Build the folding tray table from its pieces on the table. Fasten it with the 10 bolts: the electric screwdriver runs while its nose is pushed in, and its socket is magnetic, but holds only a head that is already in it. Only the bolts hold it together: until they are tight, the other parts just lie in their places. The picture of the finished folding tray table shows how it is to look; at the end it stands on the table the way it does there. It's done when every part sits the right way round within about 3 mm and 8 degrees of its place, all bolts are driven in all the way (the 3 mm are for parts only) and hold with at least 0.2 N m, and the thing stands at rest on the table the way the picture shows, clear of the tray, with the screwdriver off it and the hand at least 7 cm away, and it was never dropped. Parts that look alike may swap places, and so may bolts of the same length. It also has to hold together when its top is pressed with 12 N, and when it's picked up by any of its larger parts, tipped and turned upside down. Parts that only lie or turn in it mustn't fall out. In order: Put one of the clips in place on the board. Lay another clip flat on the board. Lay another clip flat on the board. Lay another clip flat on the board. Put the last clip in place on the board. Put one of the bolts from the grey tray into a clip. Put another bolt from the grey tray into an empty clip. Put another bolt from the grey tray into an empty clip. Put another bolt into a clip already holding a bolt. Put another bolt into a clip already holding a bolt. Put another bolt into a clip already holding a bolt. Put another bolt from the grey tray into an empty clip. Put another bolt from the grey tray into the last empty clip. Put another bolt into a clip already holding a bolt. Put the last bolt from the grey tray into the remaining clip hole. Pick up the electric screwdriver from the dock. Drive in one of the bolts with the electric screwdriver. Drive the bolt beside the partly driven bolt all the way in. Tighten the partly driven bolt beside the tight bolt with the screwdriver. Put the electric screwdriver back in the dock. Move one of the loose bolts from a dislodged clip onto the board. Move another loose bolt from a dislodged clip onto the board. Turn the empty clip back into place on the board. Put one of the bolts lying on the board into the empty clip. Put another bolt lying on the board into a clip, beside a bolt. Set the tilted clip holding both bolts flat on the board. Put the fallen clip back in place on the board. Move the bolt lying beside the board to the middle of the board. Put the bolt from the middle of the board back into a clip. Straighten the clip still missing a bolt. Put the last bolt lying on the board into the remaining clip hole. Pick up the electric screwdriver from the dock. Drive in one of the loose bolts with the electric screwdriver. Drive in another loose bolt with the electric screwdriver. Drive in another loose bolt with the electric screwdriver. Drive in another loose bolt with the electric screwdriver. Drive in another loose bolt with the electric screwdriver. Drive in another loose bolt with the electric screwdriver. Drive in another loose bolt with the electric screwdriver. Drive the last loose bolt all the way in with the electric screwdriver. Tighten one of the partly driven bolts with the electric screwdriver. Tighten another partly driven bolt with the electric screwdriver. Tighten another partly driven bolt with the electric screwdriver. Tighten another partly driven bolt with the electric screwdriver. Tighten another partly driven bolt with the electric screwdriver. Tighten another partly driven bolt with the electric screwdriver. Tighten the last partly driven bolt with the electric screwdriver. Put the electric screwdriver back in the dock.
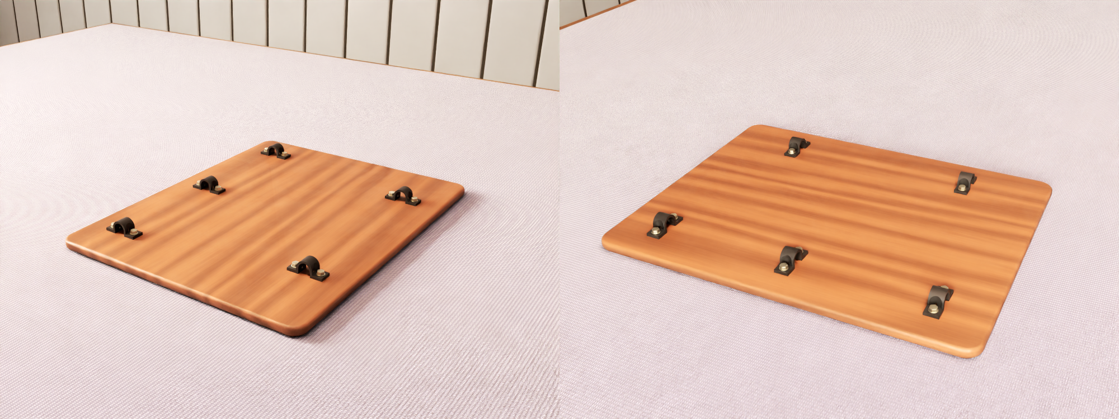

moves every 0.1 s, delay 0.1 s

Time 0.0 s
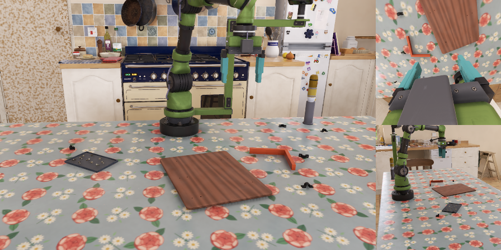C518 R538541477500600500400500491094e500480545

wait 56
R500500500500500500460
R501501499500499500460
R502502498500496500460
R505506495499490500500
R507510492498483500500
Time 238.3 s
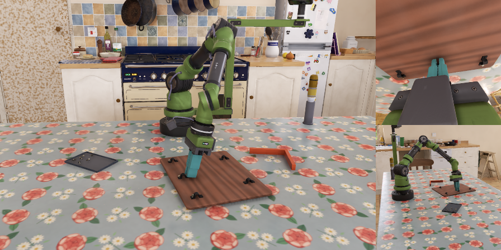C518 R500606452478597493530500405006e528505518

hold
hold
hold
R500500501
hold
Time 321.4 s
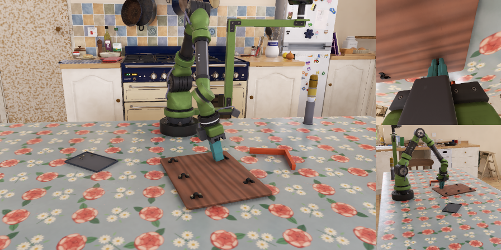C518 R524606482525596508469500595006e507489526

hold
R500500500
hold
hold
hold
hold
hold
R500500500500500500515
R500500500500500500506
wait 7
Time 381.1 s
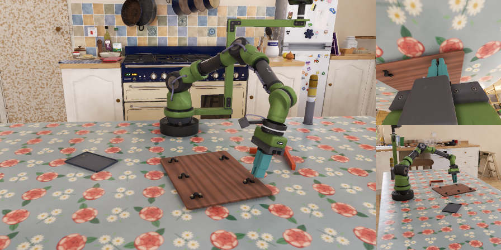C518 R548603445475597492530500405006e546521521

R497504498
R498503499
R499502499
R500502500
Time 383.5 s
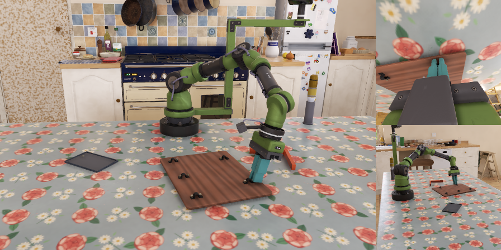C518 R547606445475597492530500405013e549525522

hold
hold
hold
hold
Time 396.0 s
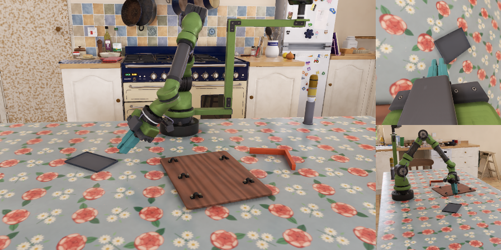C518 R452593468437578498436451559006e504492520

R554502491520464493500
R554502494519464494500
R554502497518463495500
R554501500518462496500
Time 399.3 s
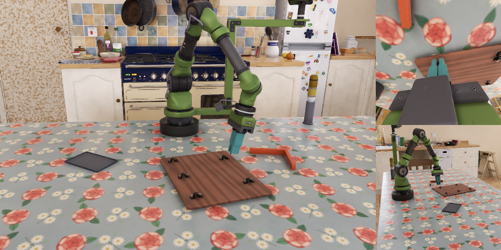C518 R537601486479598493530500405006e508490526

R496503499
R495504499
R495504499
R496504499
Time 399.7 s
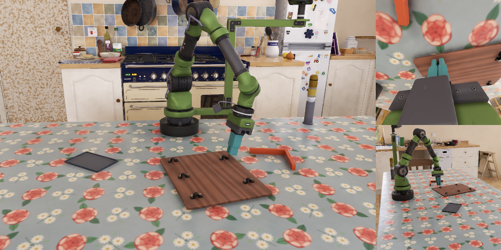C518 R535603485479598493530500405006e508490525

R497504499
R498503500
R499502500
R499502500
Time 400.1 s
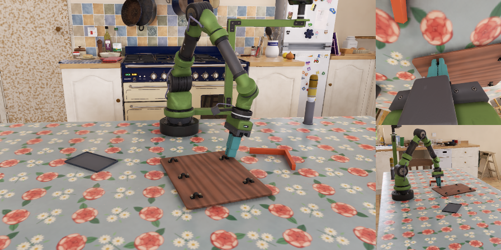C518 R534604485479598493530500405006e508490525

R500502500
R500502500
hold
R500502500
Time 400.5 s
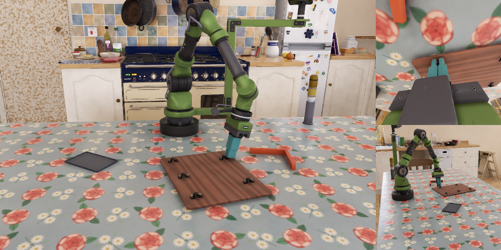C518 R534605485479598493530500405006e508491524

R500502500
R500502500
R500502500
R500503500
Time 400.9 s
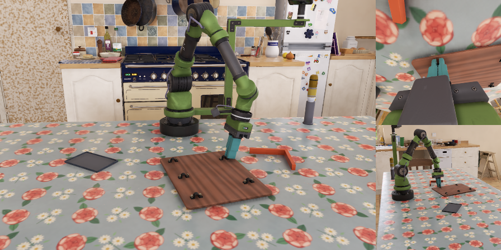C518 R534606485479598493530500405006e508491524

R500500500
hold
hold
hold
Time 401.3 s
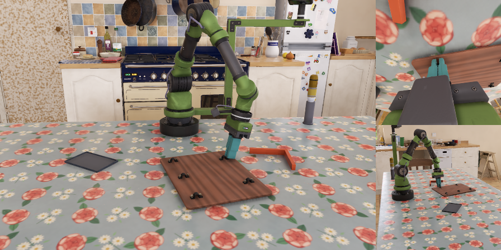C518 R534606485479598493530500405006e508491524

hold
hold
R500500500500500500515
R500500500500500500506
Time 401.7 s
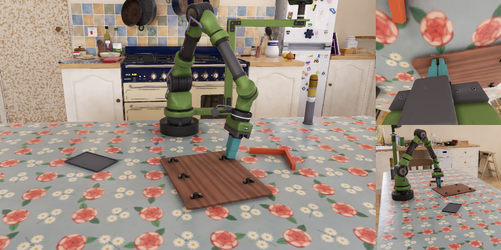C518 R534606485479598493530500405006e508491524

hold
hold
hold
hold
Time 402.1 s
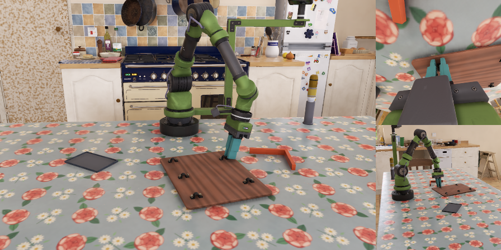C518 R534606485479598493530500405012e508491524

hold
hold
hold
hold
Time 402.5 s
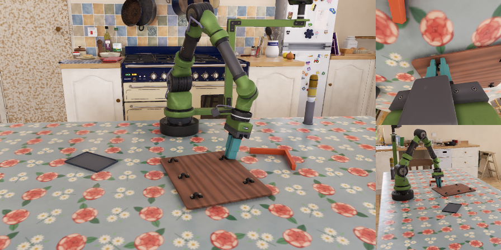C518 R534606485479598493530500405012e508491524

hold
hold
hold
hold
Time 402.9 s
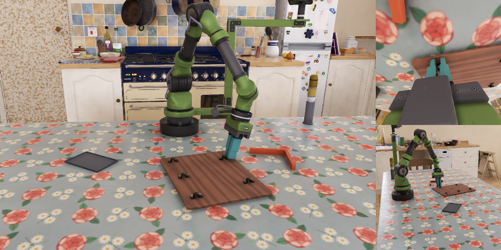C518 R534606485479598493530500405012e508491524

hold
hold
hold
hold
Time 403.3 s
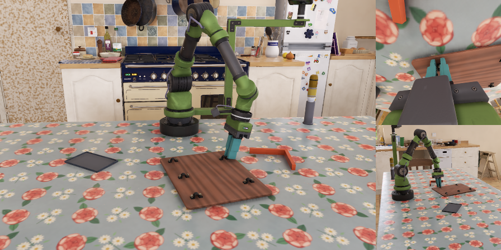C518 R534606485479598493530500405012e508491524

hold
hold
hold
hold
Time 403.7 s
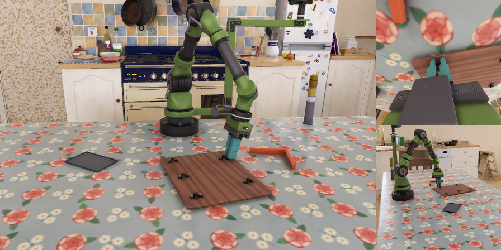C518 R534606485479598493530500405012e508491524

hold
hold
hold
hold
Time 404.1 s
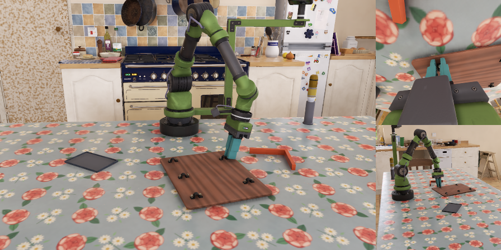C518 R534606485479598493530500405012e508491524

hold
hold
hold
hold
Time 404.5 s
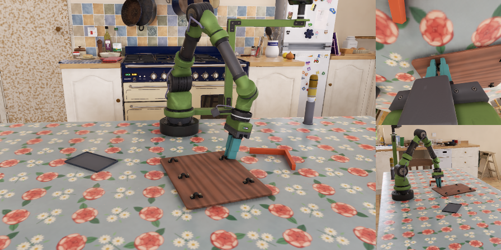C518 R534606485479598493530500405012e508491524

hold
hold
hold
hold
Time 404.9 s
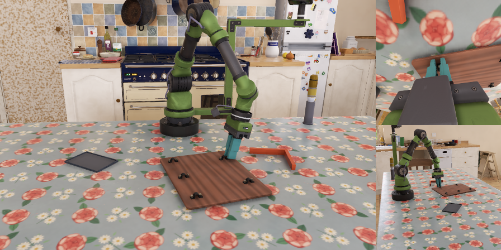C518 R534606485479598493530500405012e508491524

hold
hold
hold
hold
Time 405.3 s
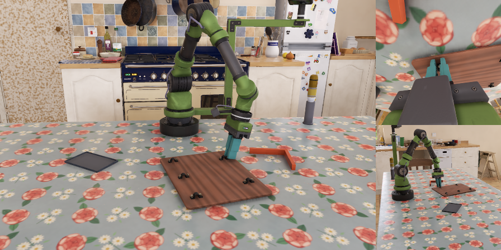C518 R534606485479598493530500405012e508491524

hold
hold
hold
hold
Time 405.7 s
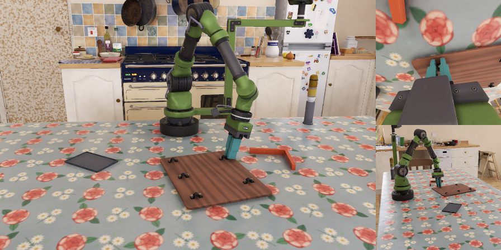C518 R534606485479598493530500405012e508491524

hold
hold
hold
hold
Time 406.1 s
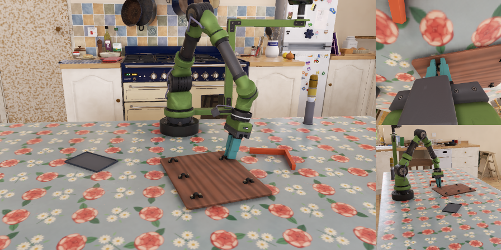C518 R534606485479598493530500405012e508491524

hold
hold
hold
hold
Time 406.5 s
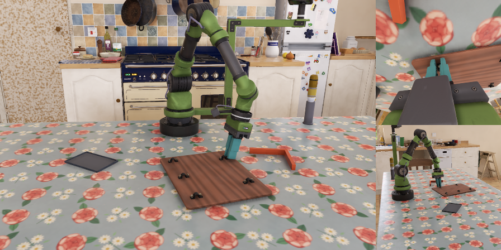C518 R534606485479598493530500405012e508491524

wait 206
R500499500
R500497500
R500493500
R500486501
R500482501500500500540
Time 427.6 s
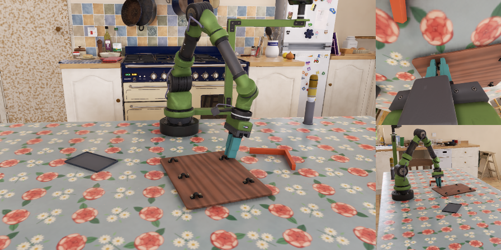C518 R534603485479598493530500405012e507489526

R502488499500500501540
R506494498500500502540
R513496498501499505540
R522493496501498507540
